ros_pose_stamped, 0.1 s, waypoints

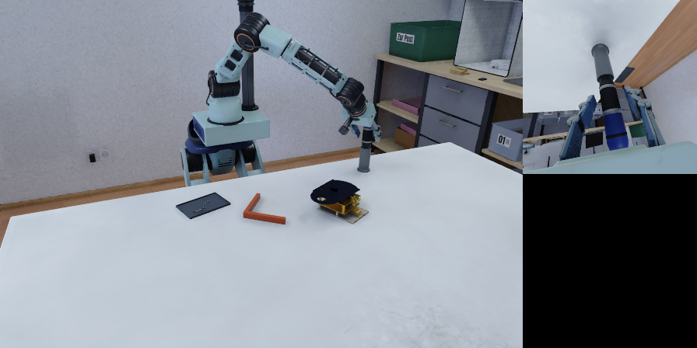R 386 429 142, -41 57 -71, -81 -58 0, 64. Base. Camera 1581 -430 663, -85 32 -43, 35 93 -1
pose: {position: {x: 0.3863, y: 0.4290, z: 0.1416}, orientation: {x: -0.823, y: 0.424, z: 0.337, w: 0.174}}
gripper: {position: 0.0638}
base: {forward: 0.0000, left: 0.0000, turn_left: 0.000}

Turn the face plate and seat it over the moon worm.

pose: {position: {x: 0.3866, y: 0.4295, z: 0.1421}, orientation: {x: -0.820, y: 0.430, z: 0.334, w: 0.176}}
gripper: {position: 0.0673}
base: {forward: 0.0002, left: -0.0005, turn_left: 0.001}
